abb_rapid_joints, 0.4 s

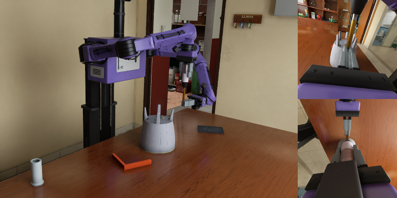R joints 101 10 98 77 53 127 113, 498 29 352, 0 0 -100, 100 2 0, 35. L joints 95 29 38 78 65 -83 64, 500 39 193, -17 -98 -1, -98 17 0, 3. Torso joints 776. Base. Camera 1288 -1297 619, -59 77 -26, 79 62 4
T_ROB_R: MoveAbsJ [100.5,9.8,98.0,77.5,52.9,127.3,112.7], vmax, fine, tool0;
T_ROB_R: g_MoveTo 35.4;
T_ROB_L: MoveAbsJ [94.8,29.1,38.3,78.3,64.6,-83.4,63.8], vmax, fine, tool0;
T_ROB_L: g_MoveTo 2.9;
Set_torso [776.4];
Set_base [0.0,0.0,0.0];

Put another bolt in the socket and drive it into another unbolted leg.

T_ROB_R: MoveAbsJ [101.0,9.8,98.1,77.3,53.1,127.6,112.7], vmax, fine, tool0;
T_ROB_R: g_MoveTo 25.6;
T_ROB_L: MoveAbsJ [94.8,29.4,38.5,78.7,65.0,-83.3,63.2], vmax, fine, tool0;
T_ROB_L: g_MoveTo 6.0;
